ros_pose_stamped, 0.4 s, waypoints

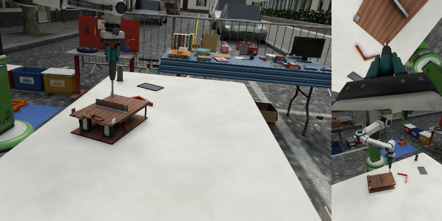R 674 -134 1018, -1 1 -100, -80 -60 0, 33. Base. Camera 1051 -1332 1266, -9 93 -36, 99 13 7
pose: {position: {x: 0.6735, y: -0.1335, z: 1.0176}, orientation: {x: -0.894, y: 0.448, z: 0.007, w: 0.003}}
gripper: {position: 0.0328}
base: {forward: 0.0000, left: 0.0000, turn_left: 0.000}

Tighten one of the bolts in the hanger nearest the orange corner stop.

pose: {position: {x: 0.6737, y: -0.1336, z: 1.0118}, orientation: {x: -0.894, y: 0.448, z: 0.006, w: 0.003}}
gripper: {position: 0.0000}
